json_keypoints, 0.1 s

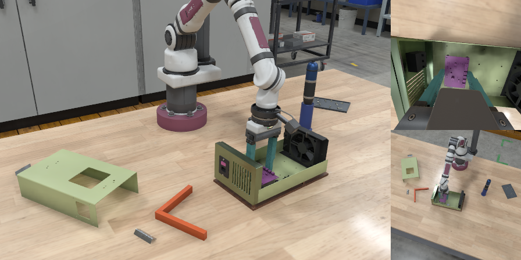R 437 -10 41, 0 -4 -100, -9 100 -4, 56. Camera 1120 -579 583, -78 44 -44, 49 87 0
{"arm": {"points": [437.2, -5.8, 161.3, 440.7, -47.8, 42.7, 434.1, 27.6, 40.0]}}

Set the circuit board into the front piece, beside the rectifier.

{"arm": {"points": [437.1, -5.2, 155.2, 440.7, -44.0, 36.7, 434.1, 24.0, 34.0]}}
